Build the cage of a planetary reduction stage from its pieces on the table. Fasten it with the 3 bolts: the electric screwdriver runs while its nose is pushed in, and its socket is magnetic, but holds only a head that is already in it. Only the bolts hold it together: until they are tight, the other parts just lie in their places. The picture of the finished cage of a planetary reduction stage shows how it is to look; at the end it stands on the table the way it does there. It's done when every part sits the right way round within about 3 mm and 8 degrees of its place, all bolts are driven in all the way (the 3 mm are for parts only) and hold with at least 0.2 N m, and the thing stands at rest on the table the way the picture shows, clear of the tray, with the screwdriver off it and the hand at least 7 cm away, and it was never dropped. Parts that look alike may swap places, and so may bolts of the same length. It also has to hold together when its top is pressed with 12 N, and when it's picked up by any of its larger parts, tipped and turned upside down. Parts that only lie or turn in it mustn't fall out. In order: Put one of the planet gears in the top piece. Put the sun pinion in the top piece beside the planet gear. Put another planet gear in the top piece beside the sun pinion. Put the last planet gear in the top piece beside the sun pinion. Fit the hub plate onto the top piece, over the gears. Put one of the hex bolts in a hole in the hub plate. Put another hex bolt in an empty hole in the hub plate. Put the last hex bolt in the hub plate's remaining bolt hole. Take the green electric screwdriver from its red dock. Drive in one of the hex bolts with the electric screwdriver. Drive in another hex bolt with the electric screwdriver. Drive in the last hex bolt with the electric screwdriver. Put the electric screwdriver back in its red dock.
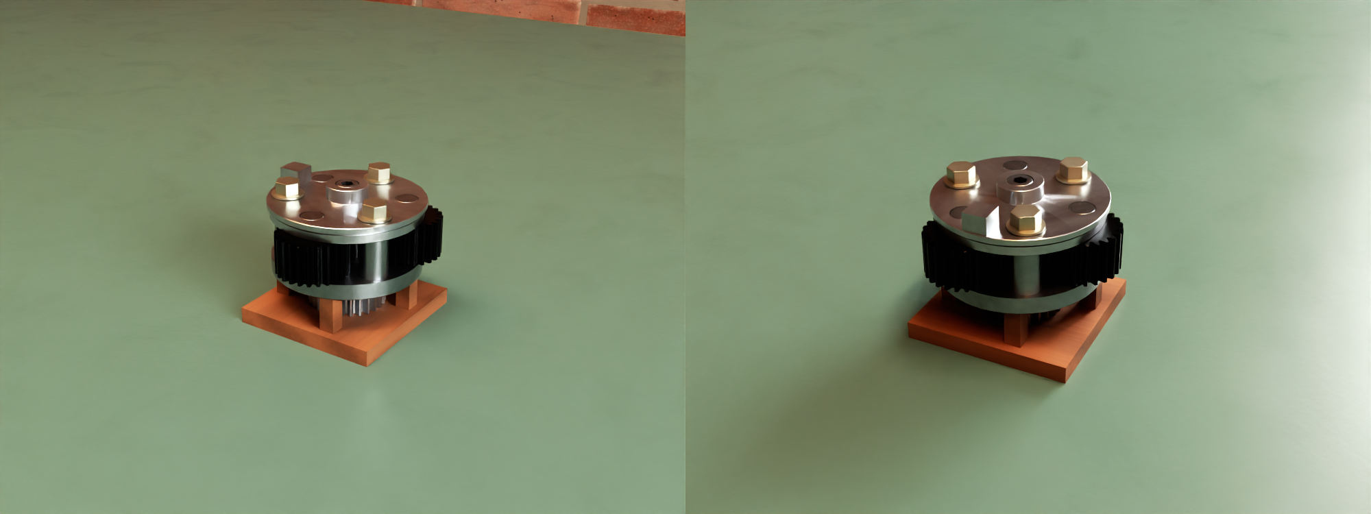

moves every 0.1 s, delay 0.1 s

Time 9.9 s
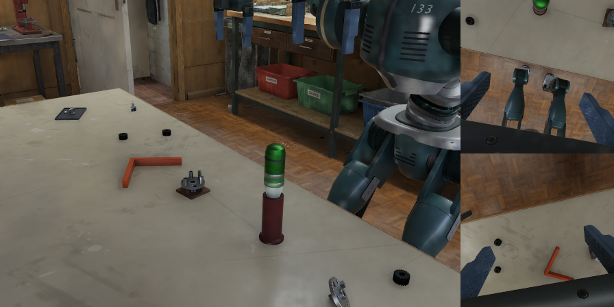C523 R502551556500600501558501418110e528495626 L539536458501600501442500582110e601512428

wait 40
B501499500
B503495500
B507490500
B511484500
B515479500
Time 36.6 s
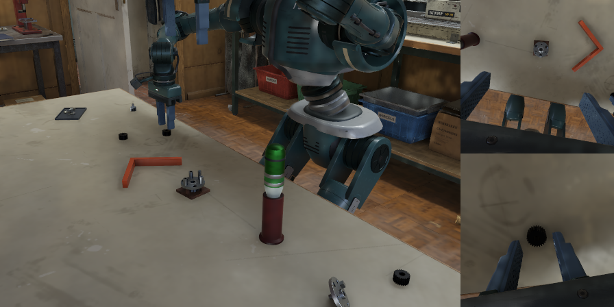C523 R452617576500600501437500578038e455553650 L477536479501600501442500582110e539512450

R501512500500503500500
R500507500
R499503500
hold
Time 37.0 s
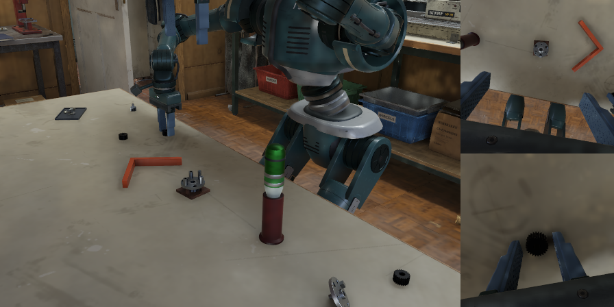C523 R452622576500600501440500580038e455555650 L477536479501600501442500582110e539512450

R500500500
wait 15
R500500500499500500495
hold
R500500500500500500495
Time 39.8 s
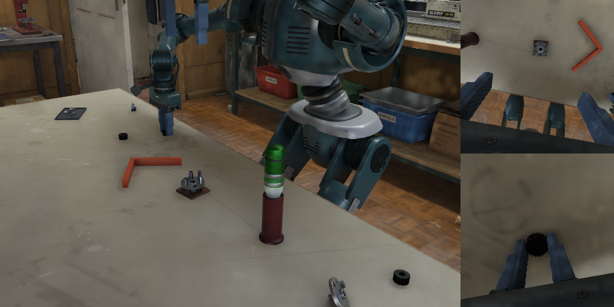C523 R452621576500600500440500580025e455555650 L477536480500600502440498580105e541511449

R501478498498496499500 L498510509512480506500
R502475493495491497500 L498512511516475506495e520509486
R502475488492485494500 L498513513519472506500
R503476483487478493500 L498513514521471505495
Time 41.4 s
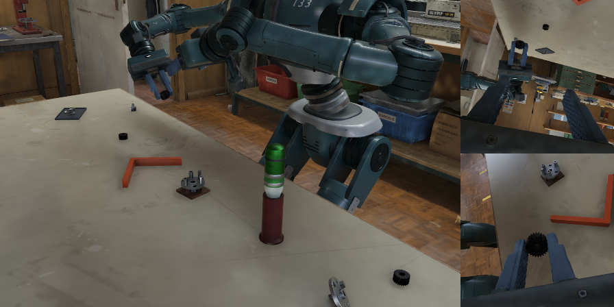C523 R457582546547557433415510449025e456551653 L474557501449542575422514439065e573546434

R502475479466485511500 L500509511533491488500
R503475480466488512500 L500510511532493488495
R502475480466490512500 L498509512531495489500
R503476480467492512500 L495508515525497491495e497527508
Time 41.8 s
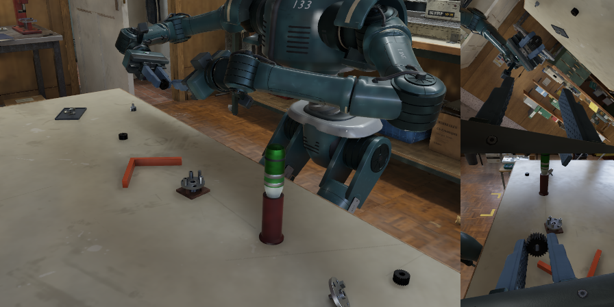C523 R458573538554533423427473437025e456557650 L474560505444518581435551444055e576556435

R503478481468495511500 L492506517518499494500
R506481480473497509500 L489503518510500497495
R508487479481499507500 L488501518
R511492479489500504500 L490500514500500500497
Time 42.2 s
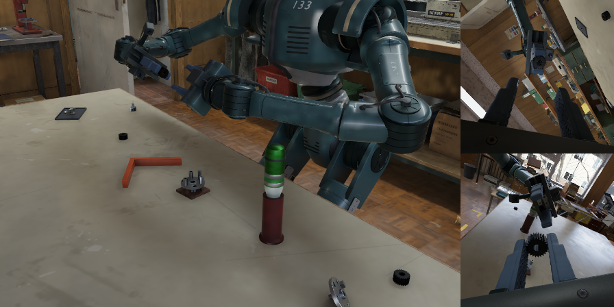C523 R460563528558504419441434454025e456571641 L470563513443500582443572460045e570566439

R512496480495500502500e496507485 L494500509500500500500
R511499484 L497500505
R508500490
R504500495
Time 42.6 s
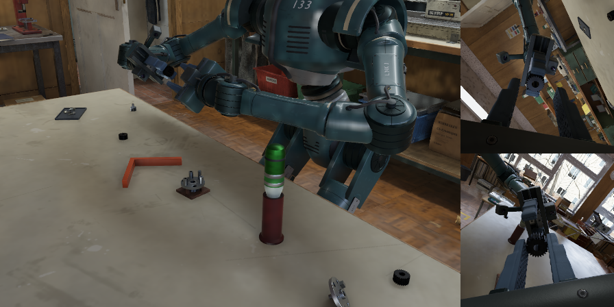C523 R464561521558500418443429459025e454573636 L468563516443500582443572460042e568566440

hold
hold
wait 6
L499500500
L498500502
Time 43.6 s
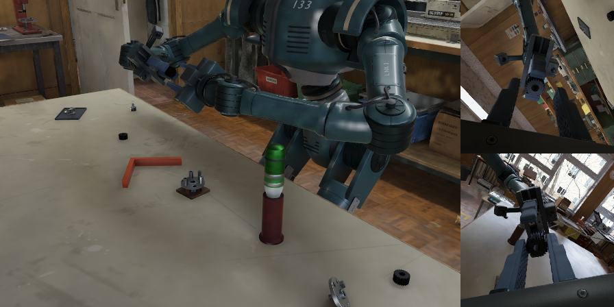C523 R465561520558500418443429459025e454573636 L468563516443500582443572460042e568566440

L497500505
L495499507
L494499508
L494500509
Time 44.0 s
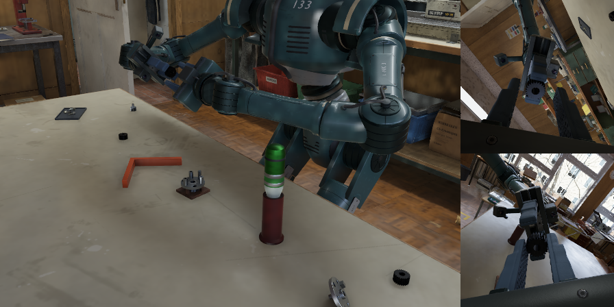C523 R465561520558500418443429459025e454573636 L466563519443500582443572460042e565566441

L495500508
L496500505
L498500502
L499500501
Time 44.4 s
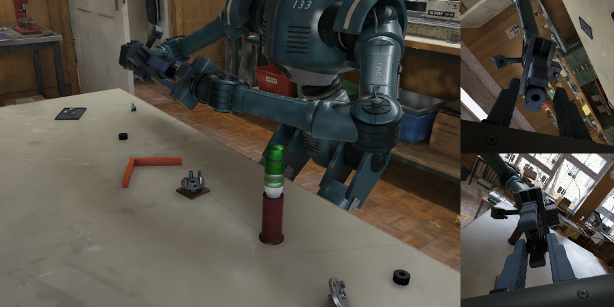C523 R465561520558500418443429459025e454573636 L464563521443500582443571460042e562566441

hold
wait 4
L500500501500500500495
hold
L500500500500500500495
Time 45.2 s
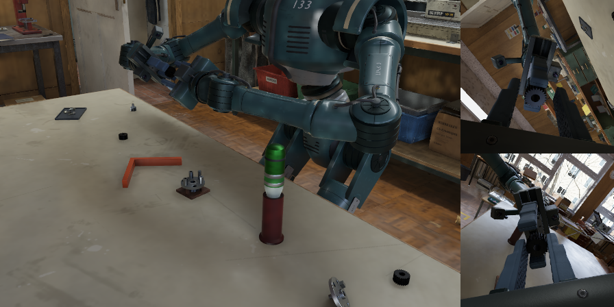C523 R465561520558500418443429459025e454573636 L464563522443500582443572460040e562566441

L500500500500500500495
L500500500500500500495
L500500500500500500495
L500500500500500500495
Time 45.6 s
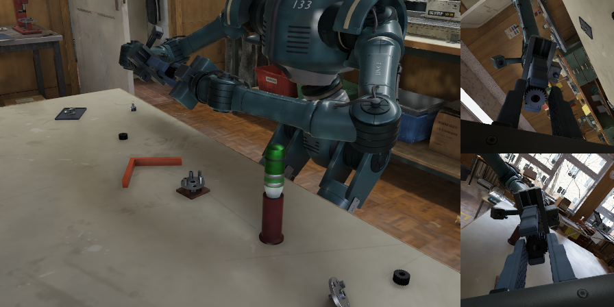C523 R465561520558500418443429459025e454573636 L464563522443500582443571460030e562566441

L500500500500500500495
hold
L500500500500500500495
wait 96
R500500500500500500517
hold
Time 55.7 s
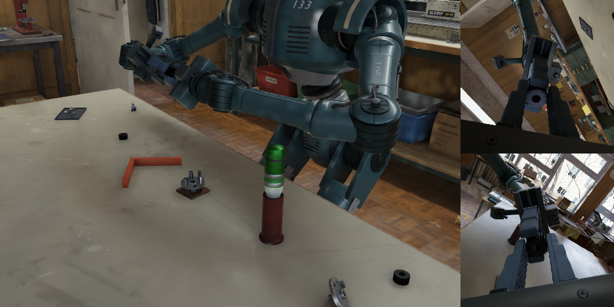C523 R465561520558500418443429459025e454573636 L464563522443500582443571460025e562566441

hold
hold
hold
hold
R499500502 L501500499
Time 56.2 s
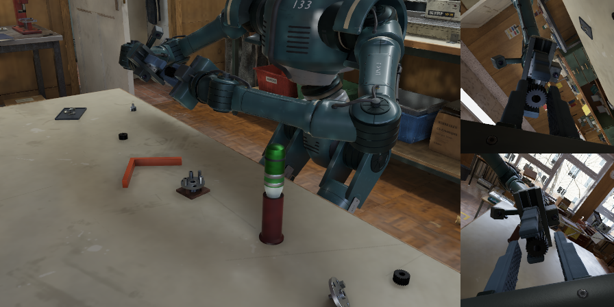C523 R465561520558500418443429459042e454573636 L464563522443500582443572460025e562566441

R496500505 L501500498
R492500511 L502500497
R487501518 L503500496500500499500
R483501525 L505503494499500496500
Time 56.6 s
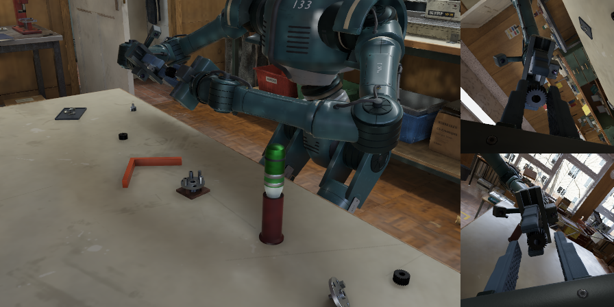C523 R461561524558500418442429459042e455572639 L465563521443500582443572460025e563566441

R481502530501500501500 L506508491497500491500
R480505533504500503500 L507515488494500484500
R480509537509500505500 L508522486490500475500
R482514542513500508495 L509527484488498469500
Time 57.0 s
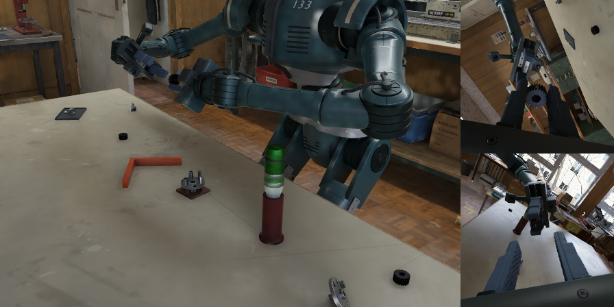C523 R454563537557506418444429456042e457568646 L468568517444516581456578455025e565558438

R482519546517500510500 L509530482486496466500
R482523549519500512495 L510531481485494465500e482433504
R482524549520500513500e510460522 L511530480484492466500
R482524550520500513500 L511529479483490467500
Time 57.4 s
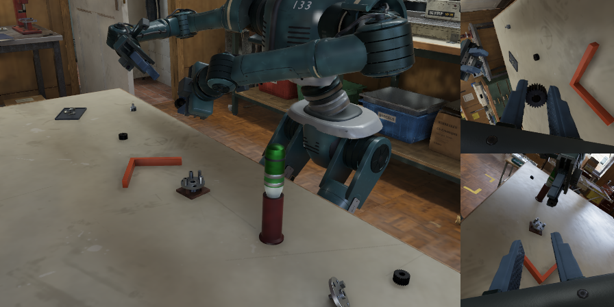C523 R446573559553539424456436437034e462549660 L472582508460561568505576435025e558525437

R481523550520500512500 L512529478482489467500
R480524550520501512500 L512529478481487469500
R480523551520501513500 L512527478480486470500e466467530
R481522552520501513500 L513526479479485472500e467484525
